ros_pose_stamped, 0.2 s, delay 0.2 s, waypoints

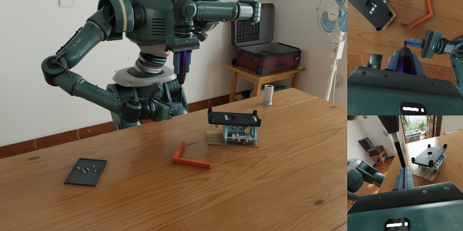R 361 -122 140, -12 98 -14, 99 12 0, 2. L 360 -113 274, 0 0 -100, -1 -100 0, 32. Base. Camera 1435 -905 688, -74 53 -40, 57 82 4
right_pose: {position: {x: 0.3610, y: -0.1221, z: 0.1398}, orientation: {x: -0.501, y: -0.566, z: -0.436, w: 0.489}}
right_gripper: {position: 0.0018}
left_pose: {position: {x: 0.3597, y: -0.1125, z: 0.2742}, orientation: {x: -1.000, y: 0.005, z: 0.001, w: 0.002}}
left_gripper: {position: 0.0320}
base: {forward: 0.0000, left: 0.0000, turn_left: 0.000}

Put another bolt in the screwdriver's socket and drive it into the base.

right_pose: {position: {x: 0.3608, y: -0.1221, z: 0.1399}, orientation: {x: -0.500, y: -0.567, z: -0.435, w: 0.490}}
right_gripper: {position: 0.0002}
left_pose: {position: {x: 0.3597, y: -0.1130, z: 0.2745}, orientation: {x: -0.988, y: -0.151, z: -0.002, w: 0.000}}
left_gripper: {position: 0.0002}
base: {forward: -0.0003, left: 0.0003, turn_left: 0.000}
